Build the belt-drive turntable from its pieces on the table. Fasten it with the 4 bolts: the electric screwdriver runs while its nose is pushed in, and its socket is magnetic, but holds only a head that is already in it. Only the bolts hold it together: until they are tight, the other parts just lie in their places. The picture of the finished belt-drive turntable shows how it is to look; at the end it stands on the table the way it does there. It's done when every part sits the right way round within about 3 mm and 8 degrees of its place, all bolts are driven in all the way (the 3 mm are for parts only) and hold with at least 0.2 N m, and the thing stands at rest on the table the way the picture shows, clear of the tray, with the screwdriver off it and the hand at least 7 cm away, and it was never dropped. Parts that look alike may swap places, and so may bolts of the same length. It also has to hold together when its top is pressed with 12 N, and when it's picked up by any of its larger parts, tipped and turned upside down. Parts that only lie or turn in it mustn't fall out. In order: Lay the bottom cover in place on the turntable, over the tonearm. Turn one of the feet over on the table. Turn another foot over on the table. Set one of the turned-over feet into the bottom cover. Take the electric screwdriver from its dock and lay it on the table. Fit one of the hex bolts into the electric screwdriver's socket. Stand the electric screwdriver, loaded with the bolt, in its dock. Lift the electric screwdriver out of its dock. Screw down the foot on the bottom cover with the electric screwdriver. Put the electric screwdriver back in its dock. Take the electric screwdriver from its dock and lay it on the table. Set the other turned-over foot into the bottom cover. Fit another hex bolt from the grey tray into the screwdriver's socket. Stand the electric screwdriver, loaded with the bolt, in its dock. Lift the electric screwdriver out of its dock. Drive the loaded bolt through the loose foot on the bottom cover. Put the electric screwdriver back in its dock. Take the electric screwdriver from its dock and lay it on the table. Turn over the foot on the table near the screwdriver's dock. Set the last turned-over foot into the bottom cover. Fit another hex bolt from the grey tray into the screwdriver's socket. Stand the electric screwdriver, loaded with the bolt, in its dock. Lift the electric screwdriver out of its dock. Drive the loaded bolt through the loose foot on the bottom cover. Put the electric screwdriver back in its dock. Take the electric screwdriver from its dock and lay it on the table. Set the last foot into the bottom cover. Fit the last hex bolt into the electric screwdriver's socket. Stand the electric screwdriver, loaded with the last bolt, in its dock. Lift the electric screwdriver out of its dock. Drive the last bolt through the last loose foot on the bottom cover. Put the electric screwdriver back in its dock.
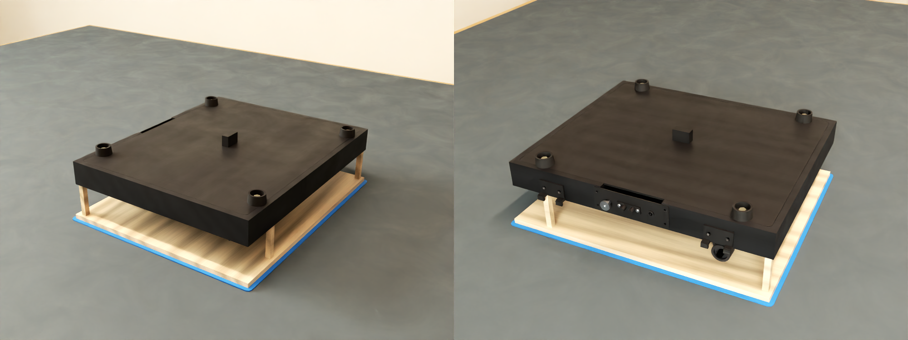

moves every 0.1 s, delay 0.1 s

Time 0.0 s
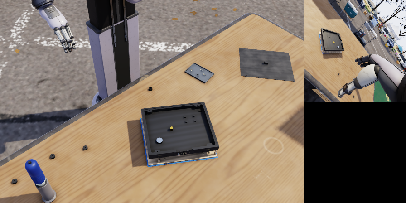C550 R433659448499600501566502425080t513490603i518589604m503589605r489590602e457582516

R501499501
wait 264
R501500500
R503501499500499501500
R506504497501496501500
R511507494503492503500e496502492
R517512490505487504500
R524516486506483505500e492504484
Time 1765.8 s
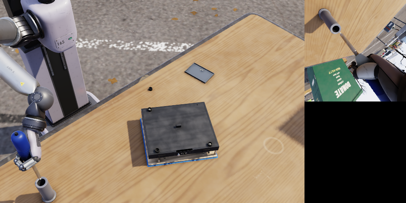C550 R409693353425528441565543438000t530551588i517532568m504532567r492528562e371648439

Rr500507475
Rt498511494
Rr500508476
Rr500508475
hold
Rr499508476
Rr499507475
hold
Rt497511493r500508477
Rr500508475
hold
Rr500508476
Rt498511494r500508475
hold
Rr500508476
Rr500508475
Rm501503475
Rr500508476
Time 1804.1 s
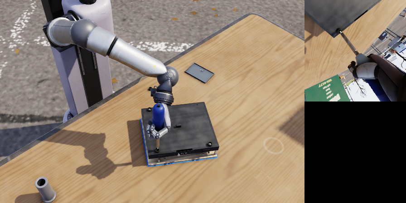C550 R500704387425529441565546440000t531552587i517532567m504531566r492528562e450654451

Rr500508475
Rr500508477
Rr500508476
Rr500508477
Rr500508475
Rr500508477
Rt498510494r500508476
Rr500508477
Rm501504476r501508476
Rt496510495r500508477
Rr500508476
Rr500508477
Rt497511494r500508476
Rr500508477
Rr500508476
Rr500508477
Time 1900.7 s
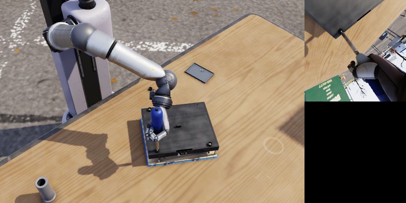C550 R498708386425529441566545440000t532551587i517532566m505531566r492528562e449660451

Rr500508476
Rr500508477
Rr500508476
Rr500508477
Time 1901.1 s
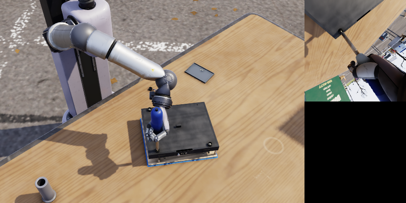C550 R499708386425530441566546440000t532551587i517532566m505531566r492528562e450658451

Rr500508476
Rr500508477
Rr500508476
Rr500508477
Rm501505476r501508476
Rr501508477
Rr501508476
Rr500508477
Rr500508476
Rr500508477
Rr500508476
Rr500508477
Rr500508476
Rr500508477
Rr500508476
Rr500508477
Rr500508476
Rr500508477
Rr500508476
Rm500504476r500508477
Rr501508476
Rr500508477
Rr501508476
Rr500508477
Rm501505476r500508476
Rr500508477
Rr500508476
Rr500508477
Rm502505476r501508476
Rr501508477
Rr501508476
Rr500508477
Rr500508476
Rr500508477
Rr500508476
Rr500508477
Rr500508476
Rr500508477
Rm501505476r500508476
Rr500508477
Ri501506476r500508476
Rr500508477
Rr500508476
Ri500506476r500508477
Rr500508476
Rr500508477
Rr501508476
Rr501508477
Rr501508476
Rr500508477
Rr500508476
Rr500508477
Rr500508476
Rr500508477
Rr500508476
Ri499506476m500504476r500508477
Rr500508476
Rr500508477
Rt497511494r500508476
Rr500508477
Rm501505476r500508476
Ri500506476r500508477
Rr501508476
Rr501508477
Rm502505476r501508476
Rr500508477
Rt496511493r500508476
Rr500508477
Rr500508476
Rt496511494r500508477
Rr500508476
Rr500508477
Rr500508476
Rr500508477
Rr500508476
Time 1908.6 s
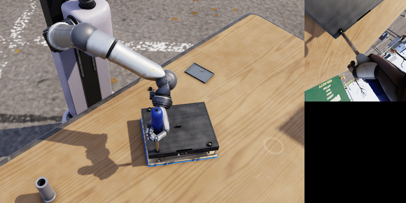C550 R499707386425530441566546440000t533551587i517532566m505531566r492528562e450658451

Rr500508477
Rm501505476r500508476
Rr500508477
Rr500508476
Rr500508477
Rr501508476
Rr501508477
Rr501508476
Rt495511494r500508477
Rr500508476
Rr500508477
Rt496511494r500508476
Rr500508477
Rr500508476
Rr500508477
Rr500508476
Rr500508477
Rr500508476
Rr500508477
Rr501508476
Rm500504476r501508477
Rr501508476
Rt497511493r500508477
Rr500508476
Rr500508477
Rm501505476r500508476
Rr500508477
Rr500508476
Rr500508477
Rm502505476r500508476
Rr500508477
R500498502r501508476
Rt496511494r501508477
R500498501r501508476
Rr500508477
Rr500508476
R500499501i501506476r500508477
R501499500r500508476
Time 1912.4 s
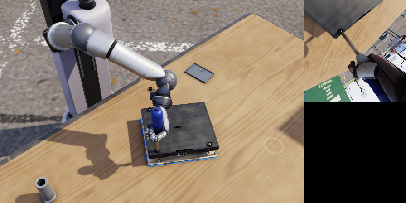C550 R499707386425529441566546440000t533551587i517532566m505531566r492528562e450658451

Rr500508477
Ri500506476r500508476
R501499502r500508477
R501499503m501505476r500508476
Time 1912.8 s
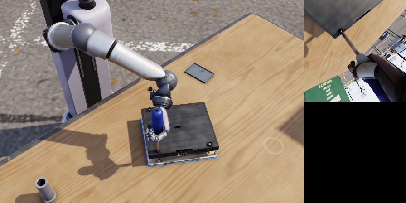C550 R499707386425530441566546440000t533551587i517532566m505531566r492528562e450659451

R500499504r500508477
R499499504r500508476
R497499503r500508477
R497499501r500508476
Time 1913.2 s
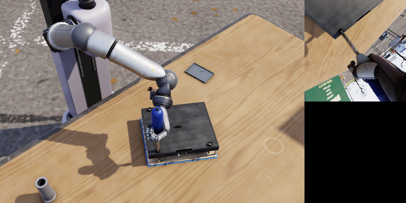C550 R499708386425530441566545440000t533551587i517532566m505531566r492528562e450658451

R497499499r500508477
R499499498r500508476
R500499498r500508477
R502499499r500508476
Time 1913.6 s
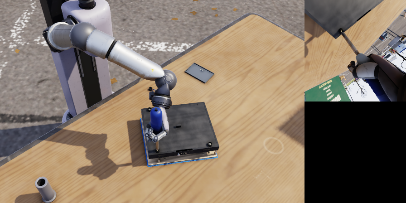C550 R498708386425530441566545440000t533551587i517532566m505531566r492528562e449658451

R503499500i499506476r500508477
R503499502r501508476
R502498503r501508477
R500498505r501508476
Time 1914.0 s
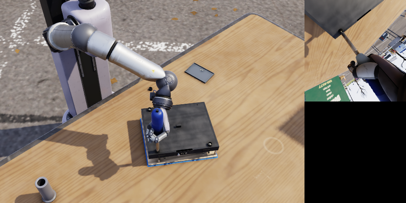C550 R499708385425529441565546440000t533551587i517532566m505531566r492528562e450659451

R499498505r500508477
R497498504r500508476
R497498502r500508477
R497498499i500506476r500508476
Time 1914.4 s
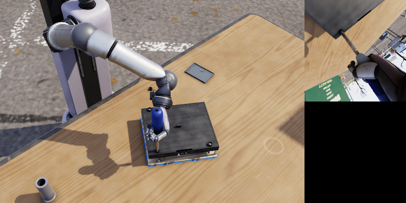C550 R498708386425529441566545440000t533551587i517532566m505531566r492528562e450658452

R498497498r500508477
R500497499r500508476
R502497501r500508477
Rr500508476
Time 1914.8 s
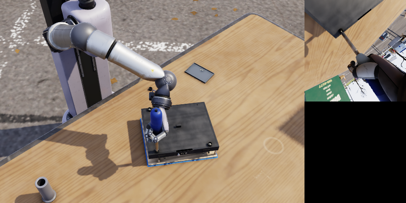C550 R498708385425529441566545440000t533551587i517532566m505531566r492528562e450658451

Rr500508477
Rt495511494m500505476r500508476
Rr500508477
Rr501508476
Rt496511494r501508477
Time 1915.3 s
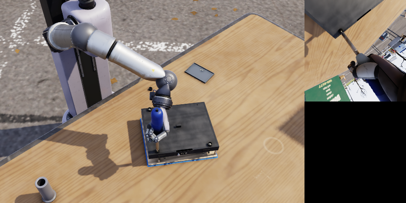C550 R499708386425529441566546440000t532551588i517532566m504531566r492528562e450658451

Rm501505476r501508476
Rr500508477
Rr500508476
Rr500508477
Rr500508476
Rm502505476r500508477
Rr500508476
Rr500508477
Rt497511493r501508476
Rr500508477
Rr501508476
Rr500508477
Rr500508476
Rr500508477
Rr500508476
Rr500508477
Rr500508476
Rr500508477
Rm501505476r501508476
Rr500508477
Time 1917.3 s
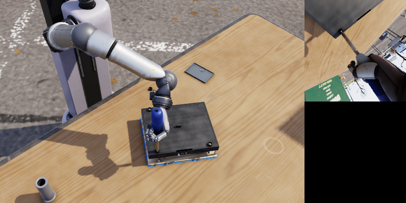C550 R499708386425529441566546440000t533551587i517532566m505531566r492528562e450658451

Rr500508476
Rr500508477
Rr501508476
Rr500508477
Rr500508476
Rt496511494r500508477
Rr501508476
Rr500508477
Rr500508476
Rr500508477
Rr500508476
Rr500508477
Rr501508476
Rr501508477
R500499502r501508476
R500501502r500508477
R500503502r500508476e499505498
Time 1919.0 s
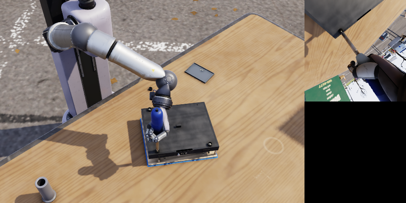C550 R499708386425529441566546440000t533551587i517532566m505531566r492528562e450659451

R500504502r500508477
Rr500508476
R500498501r500508477
Rr500508476
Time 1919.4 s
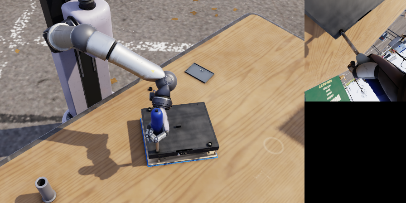C550 R498708386425530441566545440000t532551587i517532566m505531566r492528562e450660451

Rr500508477
Rr500508476
Rr500508477
Rr501508476
Rr500508477
R500498502r501508476
Rr500508477
Rr500508476
Rr500508477
Rr500508476
Rr500508477
Rr500508476
Rt495511494r500508477
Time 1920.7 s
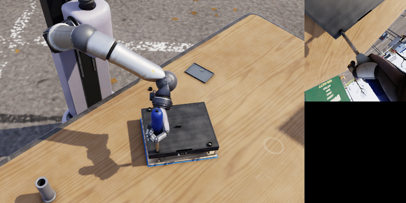C550 R499708386425529441566546440000t532551588i517532566m505531566r492528562e450660451

Rr501508476
Rr501508477
Rt496511494m500505476r501508476
Rr500508477
Rr500508476
Rr500508477
Rm501505476r500508476
Rr500508477
Rr500508476
Rr500508477
Rm502505476r501508476
Rr501508477
Rr501508476
Rt497511494r500508477
Rr500508476
Rr500508477
Rr500508476
Rt496511493r500508477
Rr500508476
Rr500508477
Rr500508476
Rr500508477
Rr500508476
Rr500508477
Rm501505476r500508476
Rr500508477
Rr501508476
Rr501508477
Rr501508476
Rr500508477
Rr500508476
Rr500508477
Rr500508476
Rr500508477
Rr500508476
Rr500508477
Rr500508476
Rr500508477
Rt496511494r500508476
Rr500508477
Rr501508476
Rr500508477
Ri501506476r501508476
Rr500508477
Rr500508476
Ri500506476r500508477
Rr500508476
Rr500508477
Rr500508476
Rr500508477
Rr500508476
Rr500508477
Rr501508476
Rr501508477
Rr501508476
Rt495511494r500508477
Ri499506476r500508476
Rr500508477
Rt496511494m500505476r500508476
Rr500508477
Rr500508476
Rr500508477
Rm501505476r500508476
Ri500506476r500508477
Rr501508476
Rr501508477
Rm502505476r501508476
Rr500508477
Rr500508476
Rr500508477
Rr500508476
Rr500508477
Rt497511494r500508476
Rr500508477
Rr500508476
Rr500508477
Rr501508476
Rr501508477
Rr501508476
Rr500508477
Rt496511493r500508476
Rr500508477
Rm501505476r500508476
Rr500508477
Rt496511494r500508476
Rr500508477
Rr500508476
Rr500508477
Rr500508476
Rr500508477
Rr500508476
Rr500508477
Rr501508476
Rr501508477
Rr501508476
Rr500508477
Rr500508476
Rr500508477
Rr500508476
Rr500508477
Rr500508476
Rr500508477
Rr500508476
Rr500508477
Rr500508476
Rr500508477
Rr501508476
Rt495511494r500508477
Rr501508476
Rr500508477
Rr500508476
Rt496511494r500508477
Rr500508476
Rr500508477
Rr501508476
Rr501508477
Rr501508476
Rr500508477
Rr500508476
Rr500508477
Rr500508476
Rt497511494r500508477
Rr500508476
Rr500508477
Rt496511493r500508476
Rr500508477
Ri501506476r500508476
Rr500508477
Rr501508476
Ri500506476r501509477
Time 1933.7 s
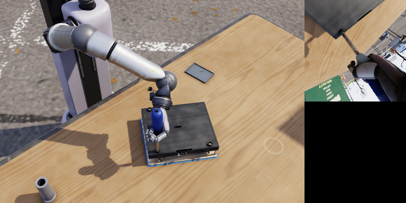C550 R499708386425529441566546440000t532551587i517532566m505531566r492528562e450660451

Rr501508476
Rr500508477
Rr500508476
Rr500508477
Rr500508476
Rr500508477
Rr500508476
Rr500508477
Rr500508476
Rr500508477
Ri499506476m500505476r500508476
Rr500508477
Rr500508476
Rr500508477
Rm501505476r501508476
Rr501508477
Rr501508476
Ri500506476r500508477
Rm502505476r500508476
Rr500508477
Rr500508476
Rr500508477
Rr500508476
Rr500508477
Rr500508476
Rr500508477
Rr500508476
R500500501r500508477
R499501501r501508476
R499502501t495511494r501508477
R499503501r501508476
R499504501r500508477
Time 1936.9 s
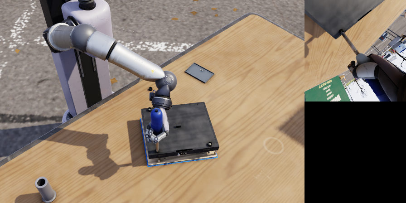C550 R498709386425530441566545440000t532551587i517532566m505531566r492528562e450660451

R499504500r500508476
R499504500t496511494r500508477
R500504500m501505476r500508476
Rr500508477
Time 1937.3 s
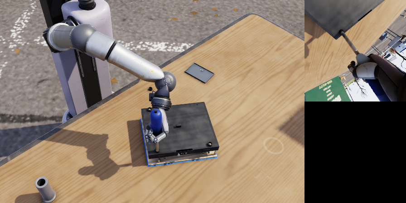C550 R498709385425530441566545440000t532551587i517532566m505531566r492528562e449660451

R501503502r500508476
Rr500508477
R500503503r501508476
R499503502t497511494r501509477
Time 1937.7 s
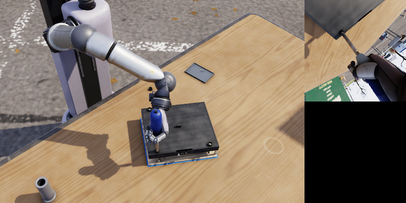C550 R498709386425530441566545440000t532551587i517532566m504531565r492528562e449660451

R499503501r501508476
R499503500r500508477
R500503499r500508476
Rr500508477
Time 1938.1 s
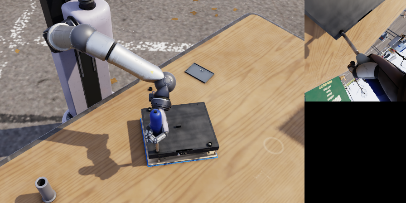C550 R498710385426531441566545440000t533551588i517532566m504531565r492528562e449660451

Rr500508476
R501502501r500508477
Rr500508476
Rr501508477
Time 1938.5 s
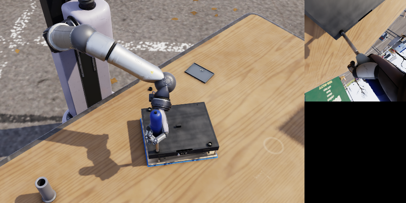C550 R498710385426531441566545440000t533551588i517532566m504531565r492528562e449660451

R500502501r501508476
Rr501509477
Rr500508476
R500502501r500508477
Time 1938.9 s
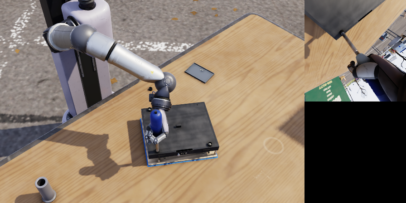C550 R498710385425531441566545440000t533551588i517532566m504531565r492528562e449660451

Rr500508476
Rr500508477
Rr500508476
Rt496512493r500508477
